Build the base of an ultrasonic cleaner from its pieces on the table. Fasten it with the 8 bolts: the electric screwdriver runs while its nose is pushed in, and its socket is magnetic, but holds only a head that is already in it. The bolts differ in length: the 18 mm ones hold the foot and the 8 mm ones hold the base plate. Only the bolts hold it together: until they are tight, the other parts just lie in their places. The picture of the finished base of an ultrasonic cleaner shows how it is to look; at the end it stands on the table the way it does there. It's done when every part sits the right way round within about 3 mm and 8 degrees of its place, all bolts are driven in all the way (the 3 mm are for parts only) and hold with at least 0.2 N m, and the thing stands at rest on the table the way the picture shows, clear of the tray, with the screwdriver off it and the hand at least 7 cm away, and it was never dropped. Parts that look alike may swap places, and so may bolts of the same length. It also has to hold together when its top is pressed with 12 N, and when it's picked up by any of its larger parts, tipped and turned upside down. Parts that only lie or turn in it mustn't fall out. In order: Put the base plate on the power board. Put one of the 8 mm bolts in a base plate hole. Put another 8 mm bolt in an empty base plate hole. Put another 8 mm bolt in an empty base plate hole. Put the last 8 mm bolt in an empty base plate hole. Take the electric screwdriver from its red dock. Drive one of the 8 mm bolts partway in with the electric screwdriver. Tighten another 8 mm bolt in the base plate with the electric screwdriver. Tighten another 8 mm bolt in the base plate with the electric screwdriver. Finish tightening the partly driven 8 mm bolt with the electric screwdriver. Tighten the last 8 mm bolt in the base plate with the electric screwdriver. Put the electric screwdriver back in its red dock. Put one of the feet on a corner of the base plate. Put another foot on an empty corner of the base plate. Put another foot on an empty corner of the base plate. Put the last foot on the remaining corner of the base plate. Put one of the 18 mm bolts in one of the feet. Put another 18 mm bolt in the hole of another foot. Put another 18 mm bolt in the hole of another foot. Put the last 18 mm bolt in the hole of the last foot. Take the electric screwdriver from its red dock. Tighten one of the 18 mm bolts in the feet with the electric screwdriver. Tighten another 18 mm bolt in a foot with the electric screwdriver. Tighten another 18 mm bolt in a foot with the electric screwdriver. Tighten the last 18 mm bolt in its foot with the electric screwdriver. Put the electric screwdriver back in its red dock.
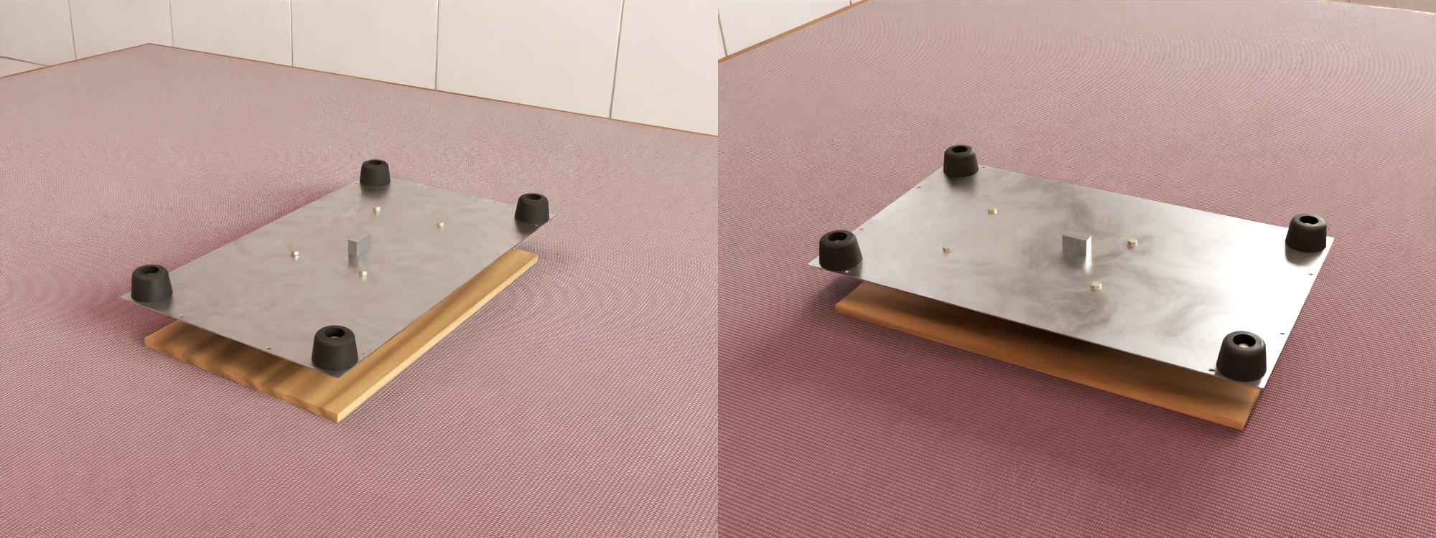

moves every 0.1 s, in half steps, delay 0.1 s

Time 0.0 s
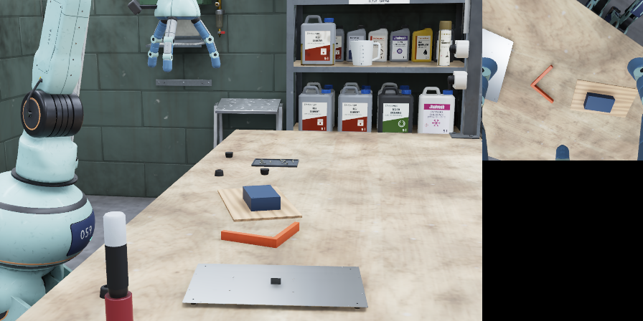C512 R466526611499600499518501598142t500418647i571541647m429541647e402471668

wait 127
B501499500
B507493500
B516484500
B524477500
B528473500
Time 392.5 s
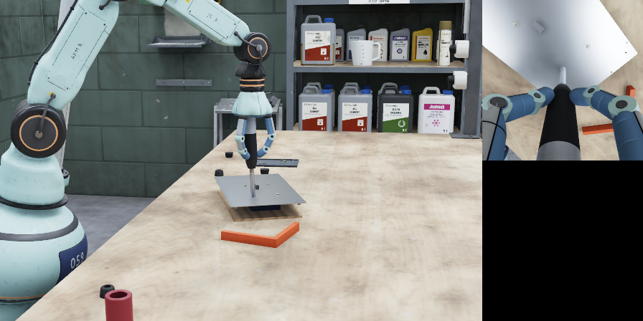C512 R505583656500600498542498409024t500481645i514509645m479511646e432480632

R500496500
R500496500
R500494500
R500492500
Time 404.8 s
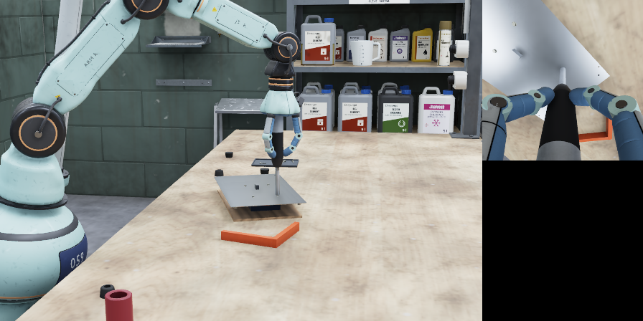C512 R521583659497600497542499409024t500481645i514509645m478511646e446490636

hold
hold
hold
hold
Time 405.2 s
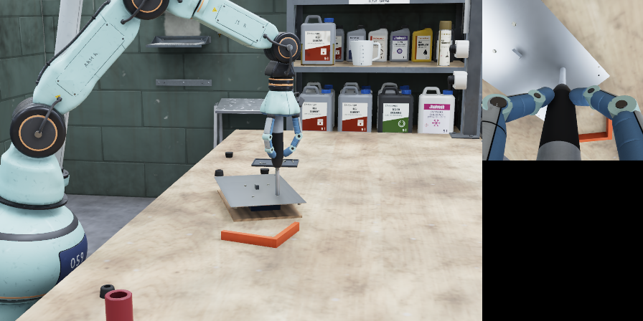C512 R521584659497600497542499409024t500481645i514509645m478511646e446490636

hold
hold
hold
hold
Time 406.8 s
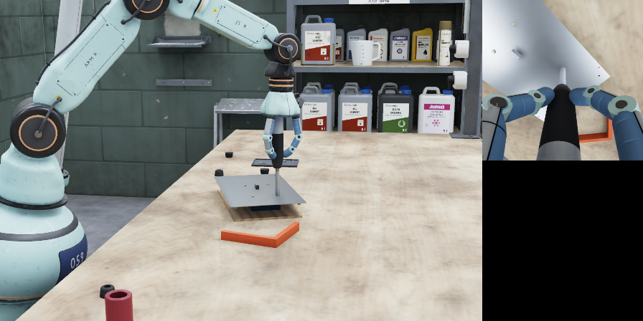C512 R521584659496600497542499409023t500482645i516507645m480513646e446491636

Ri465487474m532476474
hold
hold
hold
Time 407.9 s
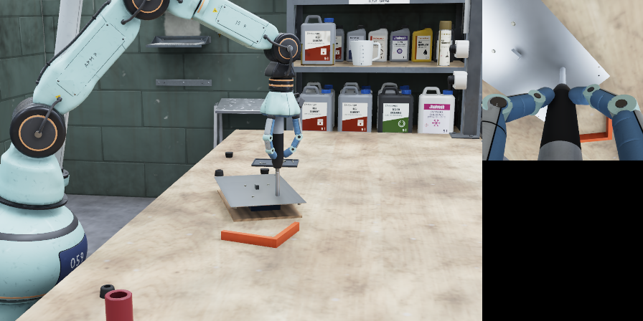C512 R521584659496600497542499409023t500481645i515507645m480512646e446491636

hold
R500508502i465488474m533476473
R500506502
R500502500
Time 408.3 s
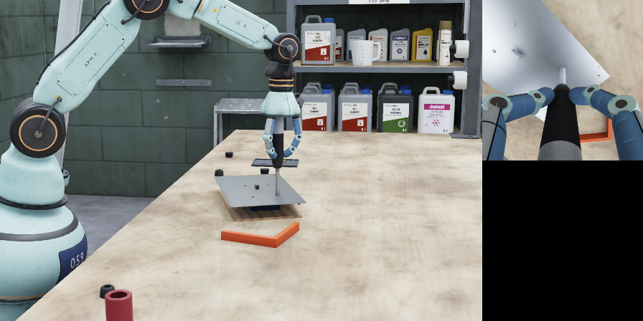C512 R521584659496600497542499409023t500482645i515508645m479512646e446491636

R498500500m533476473
R498500500
R500500500
R500498500
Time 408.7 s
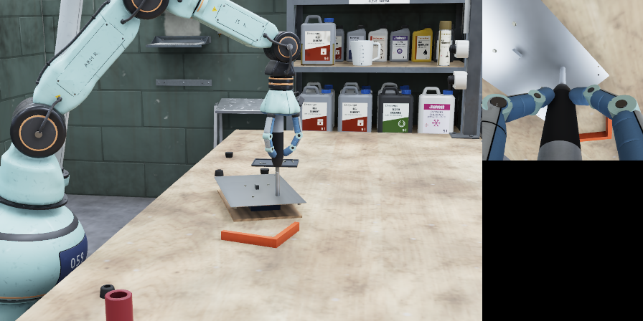C512 R521583659497600497542499409023t500481645i515508645m479511646e446490636

R498498500
R498496500
R498494500
R500492500m533476473
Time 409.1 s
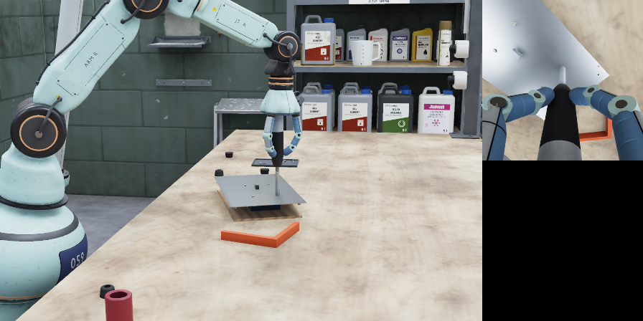C512 R521583659497600497542499409023t500481645i515508645m479511646e445490636

hold
hold
hold
hold
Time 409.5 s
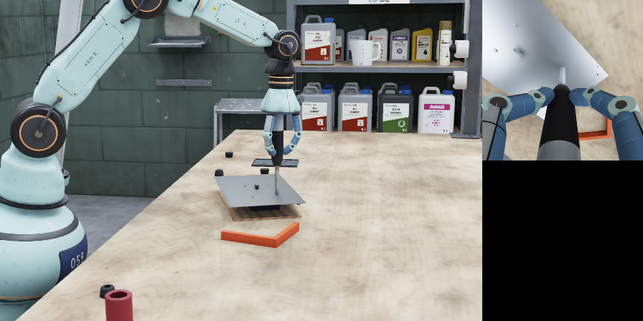C512 R521582659496600497542499409023t500481645i514509645m478510646e445490636

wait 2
R498498500
hold
Rm534478473
hold
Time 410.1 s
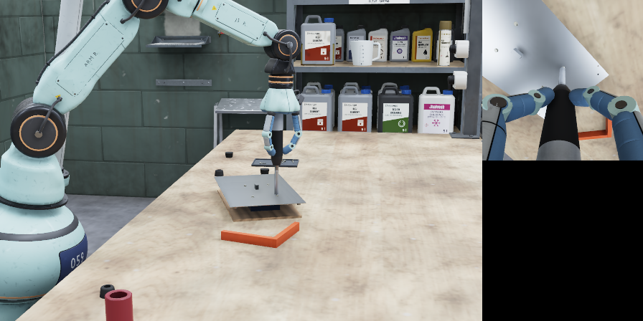C512 R521582659496600497542499409023t500481645i514509645m478511646e445490636

hold
hold
hold
hold
Rm535478472
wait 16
Rm535479472
hold
hold
R500490500
R500478500
R498468492
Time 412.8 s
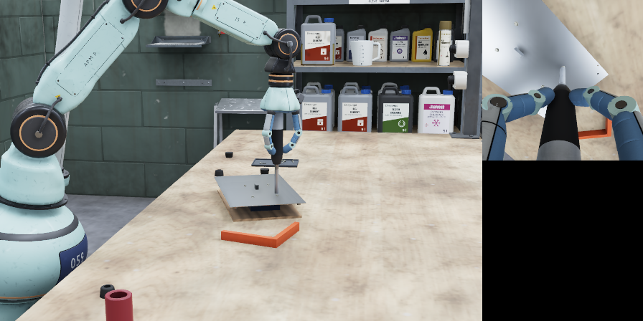C512 R521580659496600497542499409023t500481645i514509645m478511646e445489636

R493464478i467487474
R486464459
R479470441t500525485m536478472
R475480425
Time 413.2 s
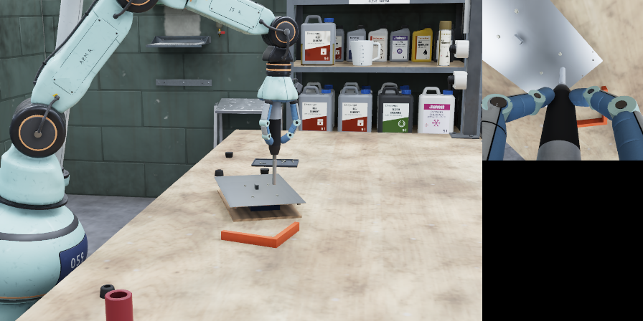C512 R517572648496600497542499409023t500481645i514509645m478511646e440485631

R470490413
R468492407
R468492409m536479472
R466494409
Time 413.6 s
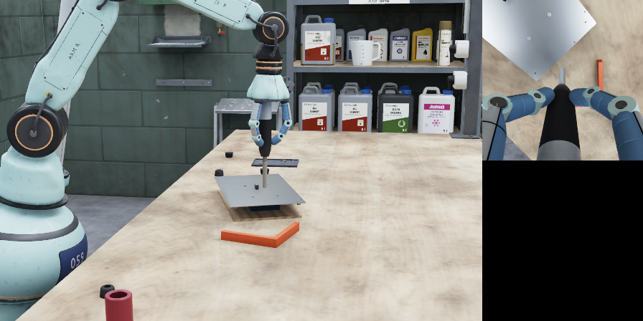C512 R511571631496600497542499409023t500481645i514509645m478511646e432480625

R466494407
R468494409i467486475
R470494411
R468496409
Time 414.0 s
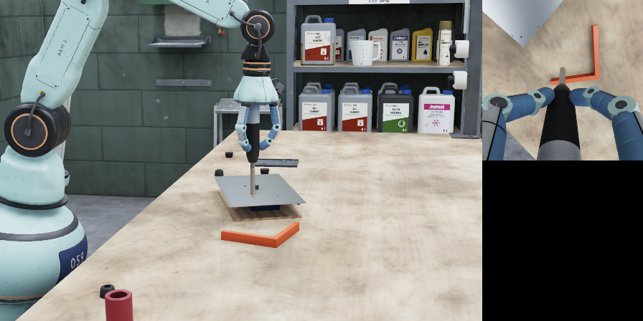C512 R504571611496600497542499409023t500482645i514509645m478511646e425477620

R468496407
R468496407
R468496405
R468496409
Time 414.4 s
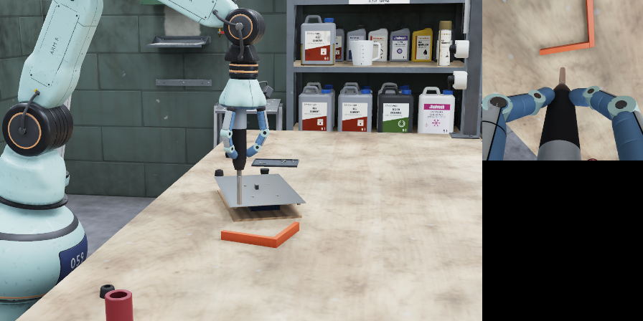C512 R497570591496600498542500409023t500482645i514509645m478511646e422475616

R470494411
R468494409
R466494409
R466492411
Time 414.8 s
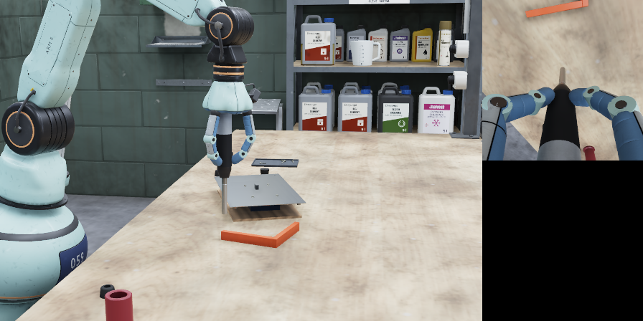C512 R489569571496600498542500409023t500482645i514509645m478511646e421476612

R468492411
R468494411
R468496409
R468496407
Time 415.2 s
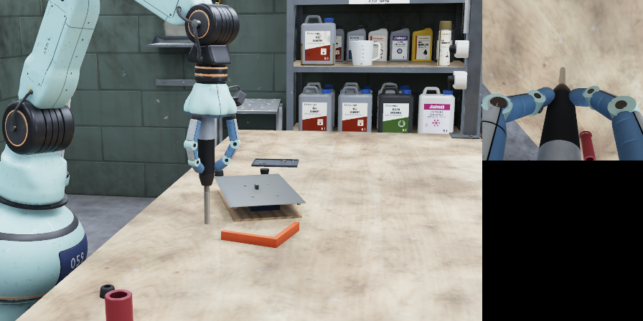C512 R482568551496600498542500409023t500482645i514509645m478511646e422477606

R468496407
R466494409
R464494410
R466494411
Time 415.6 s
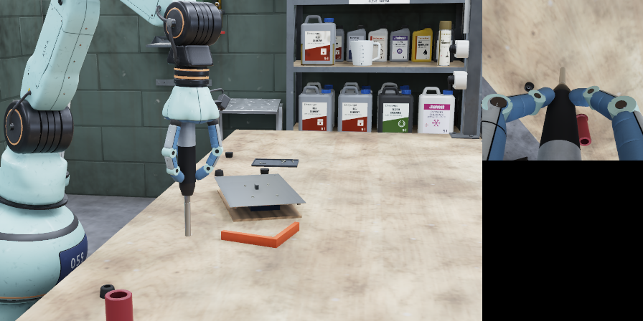C512 R473567529495600498542500409023t500482645i514509645m478511646e424481597

R468494411
R470494411
R470494411
R468494409
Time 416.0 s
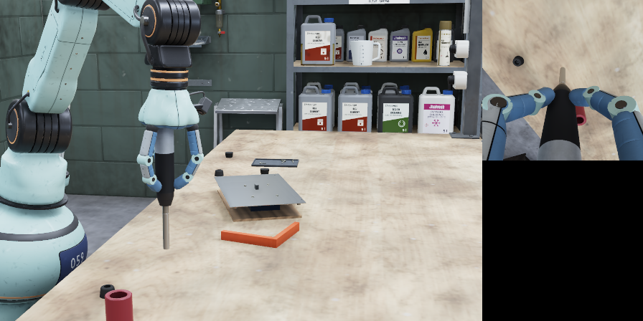C512 R467566512495600498541500409023t500482645i514509645m478511646e425487585

R464494408
R464496408
R466498411m536480472
R472498419
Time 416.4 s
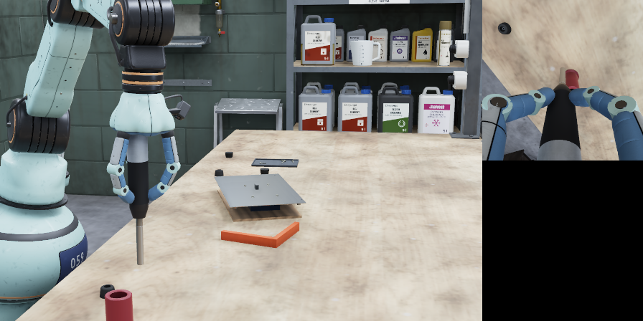C512 R460565492495600498541500409023t500482645i514509645m478511646e425496571

R477498427t499524486
R482498447t499524486
R486500467t499524486
R493498486t499524486
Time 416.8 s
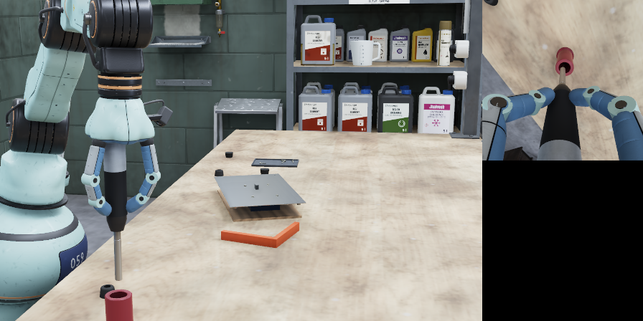C512 R455565479495600498541500409023t500482645i514509645m478511646e424505560

R498498496t499524486
R500498500t499524486i468486475
Rt499524486
Rt499524486
Rt499524486m537479471
Rt499524486
Rt499524486
Rt499524486m536480472
Rt499524486
Rt499524486
Rt499524486i468487475m537480471
R502504500t499524486
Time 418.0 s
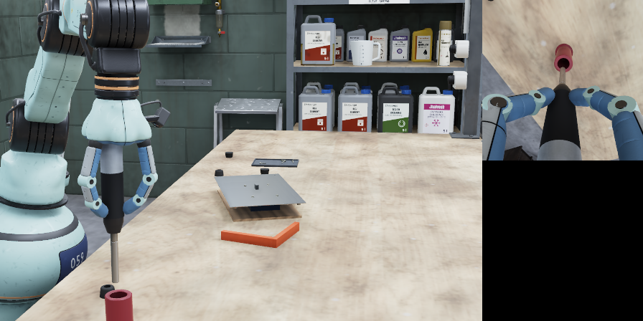C512 R455565479495600498541500409023t500482645i514509645m478511646e424506560

R502514500t499524486
R500530502t499524486m536480472
R500544504502500500500t499524486
R500552502t499524486
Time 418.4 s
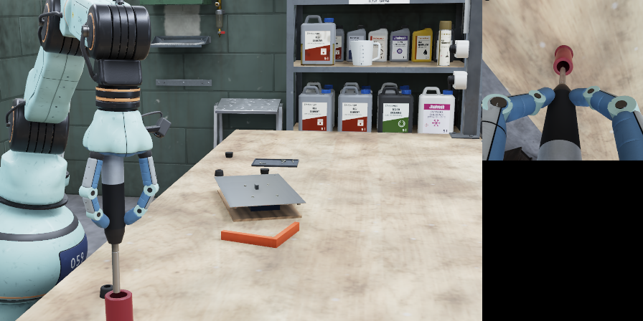C512 R455572479495600498541500409023t500482645i514509645m478511646e424506560

R500558502t499524486m537480471
R500556502t499524486
R500554502t499524486
R500544502t499524486
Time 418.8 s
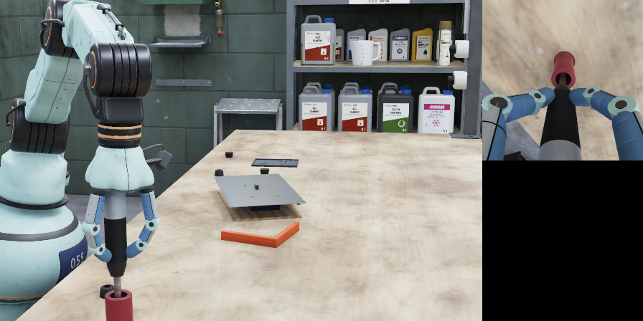C512 R455585480495600499541501409023t500482645i514509645m478511646e425508559

R502534502t499524486
R500524500t499524486
R500514498t499523486
R500506500t499523486
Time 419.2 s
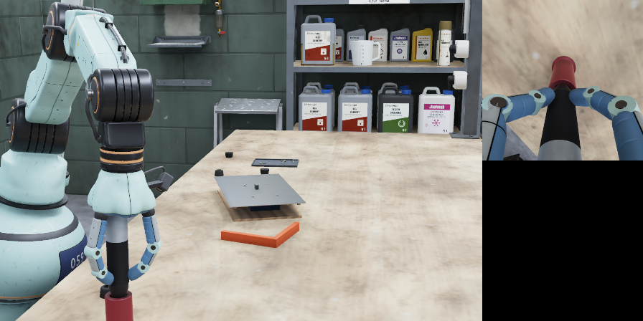C512 R455591480495600499541501409023t500482645i514509645m478511646e426509558

R500502500t499523487m536480472
R500500500t499523487
Rt499523487
Rt499523487
Rt499523487i468487476
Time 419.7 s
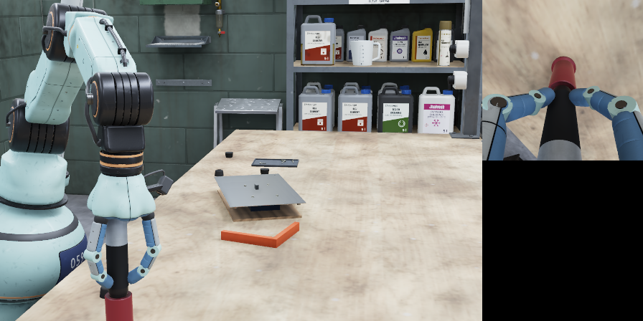C512 R455592480495600499541501409023t500482645i514509645m478511646e426509558

Rt499523487
Rt499523487
Rt499523487
R500500500t499523487
Rt499523487
R500500500500500498500t499523487
Rt499523487
Rt499523487
R502500500t499523487
R502502500t499520489i473487480m533482477
Rt500509496i487495493m515492493
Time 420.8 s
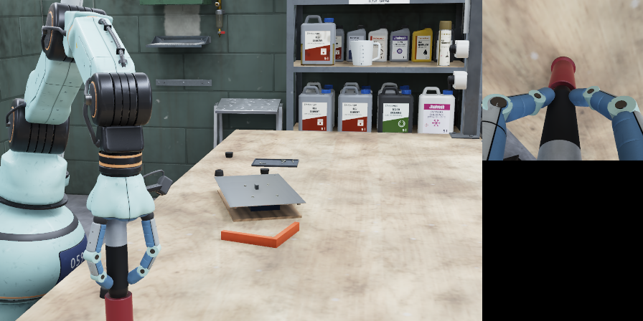C512 R455592480496600498541500409024t500481645i514509645m478511646e426509558

Rt500499500i501500500m500501500
Rt500497500i502502500m498501500
Rt500496500i504502500m497502500
Rt500485500i516509500m489507499
Rt500484501i517510501m487510499
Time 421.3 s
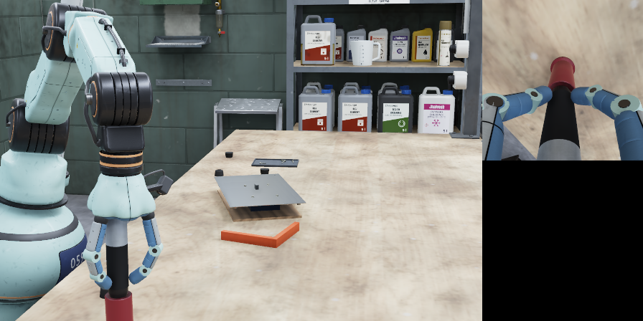C512 R456591480496600498541500409035t500475646i519511645m473514647e426509558

Ri514508501m492506500
Rm499502501
Rm502499500
hold
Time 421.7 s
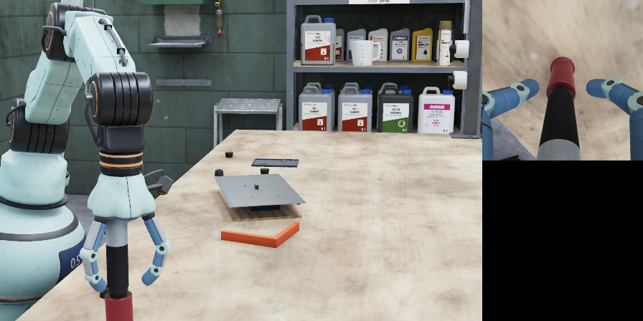C512 R456591480496600498541500409060t500463646i532519646m466519647e426509558

hold
R498502500
R498494500
R500484500
R500462500
R500440500
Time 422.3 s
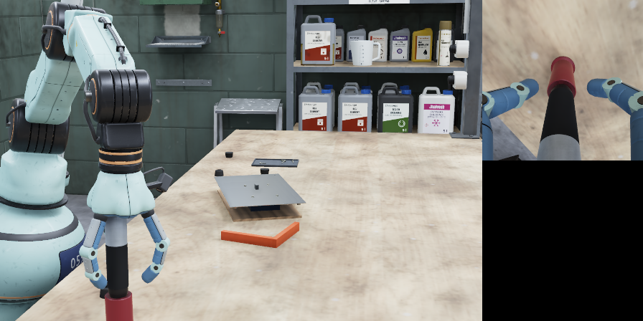C512 R456589480496600499541500409060t500463646i533519646m467519646e425508559

R498420498
R498412496
R500414500
R500426502
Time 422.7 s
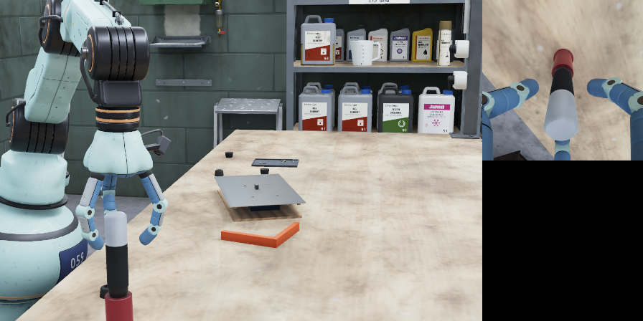C512 R455571479496600498541500409060t500463646i533519646m467519646e424506560

R500444502
R500466500
R500484500
hold
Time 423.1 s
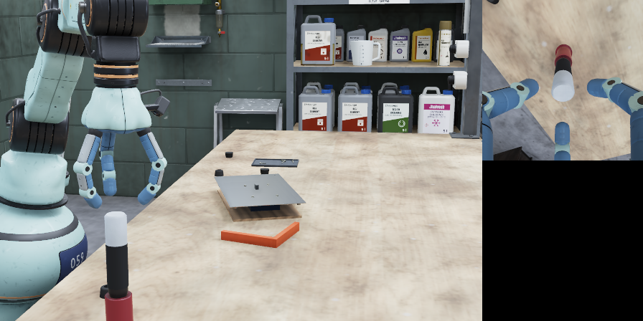C512 R455561480496600498541500409060t500463646i533519646m467519646e423506559

hold
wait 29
R498500500t500505500i496497500m504498500
R496500508
R495500518t500505500
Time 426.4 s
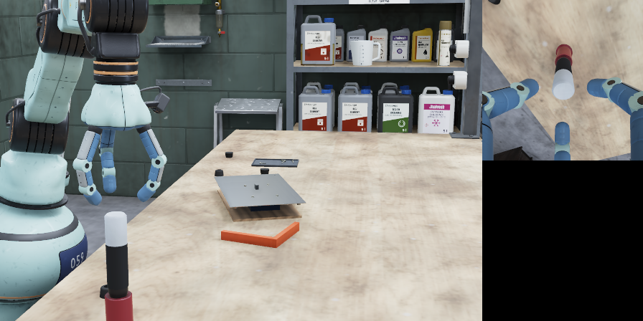C512 R455561480496600498541500409056t500465646i531518646m468518646e423505560

R490498538500502500500t500504500i496498500m504498500
R485498559i497498500m504498500
R479498577500504498500t500506498i492496498m508496498
R474500587t500514496i483490494m517491494
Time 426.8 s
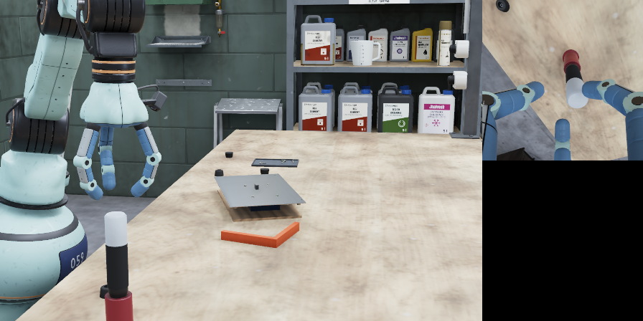C512 R453561490496600498540500408046t500470646i527516646m473516646e421492573

R470506591502504500500t500517494i480488491m520489491
R472520585502504500500t500495502i505503502m496502502
R475538571502504498500i512507505
R479554557
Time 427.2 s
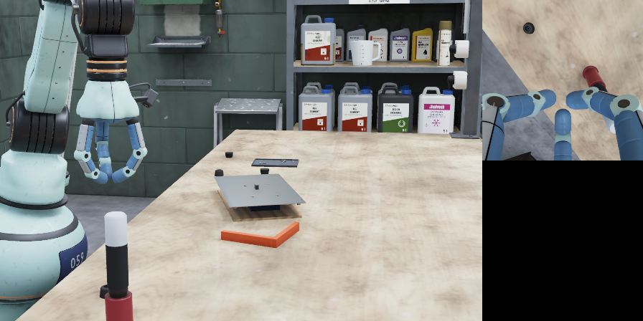C512 R447564509497600498538499407023t500478644i516509643m484509643e416481589

R484574547502502500500
R488586543502502500500t500499500
R486592539502502500500
R486592537500502500500
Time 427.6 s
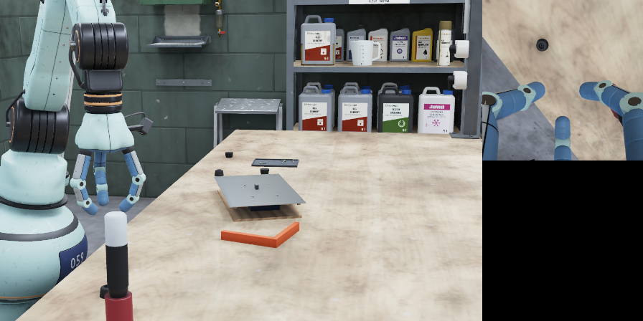C512 R443580519498600499536500407043t500470647i526515647m475514646e416479592

R488592537500502500500
R488590539
R488578535500502498500
R489568529
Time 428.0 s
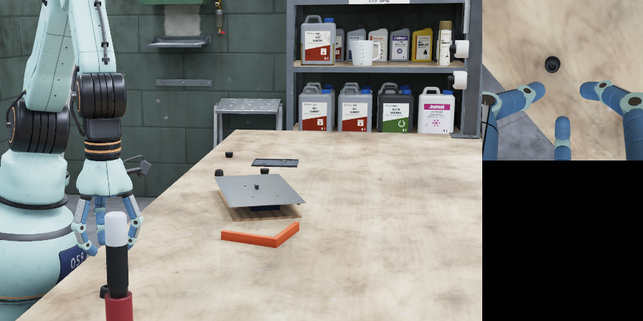C512 R440600527498600500535500406043t500470646i526515647m475515646e419482589

R495546520
R499528512
R500514506
hold
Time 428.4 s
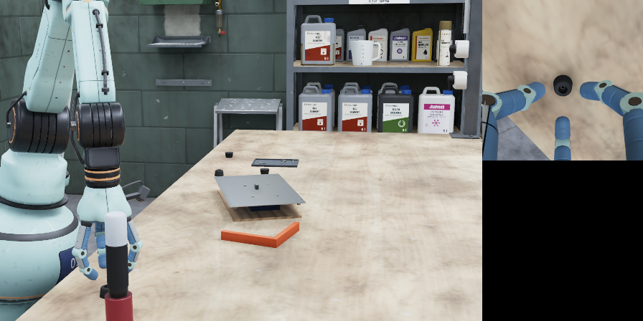C512 R439609531499600500535500406043t500470646i526515647m475515646e420483587

hold
hold
R500500500
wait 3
R500502500
R500510498
R500522496
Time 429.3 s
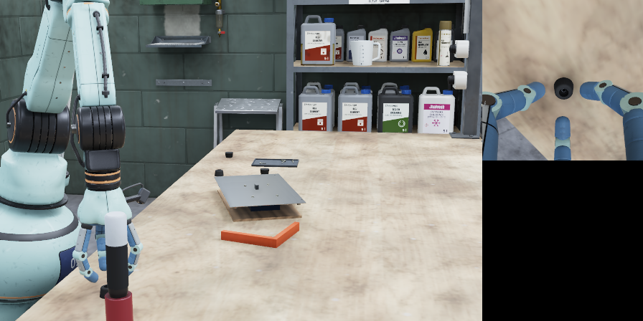C512 R439611531499600500535500406043t500470646i526515647m475515646e421484586

R500532496
R500534498
R500526500
R500516500
